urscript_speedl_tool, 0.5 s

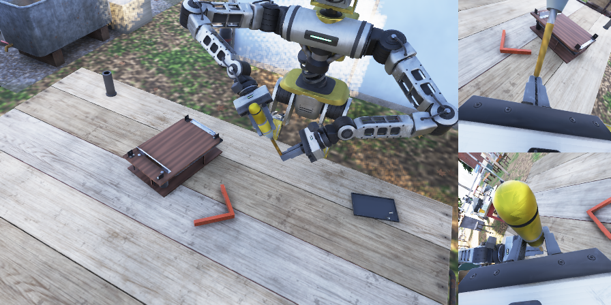R 150 662 786, 42 50 -75, -85 50 -15, 33. L 228 784 795, -81 58 -5, -6 0 100, 2. Base. Camera 921, 4 70 71, 100 -6 0

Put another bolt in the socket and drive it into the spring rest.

speedl(in_tool([0.000, 0.000, 0.000, 0.00, 0.00, 0.00]), a=5) # right
rq_move(200) # right
speedl(in_tool([-0.014, 0.001, 0.002, 0.00, 0.00, 0.00]), a=5) # left
rq_move(255) # left
set_base([0.000, 0.000, 0.000])
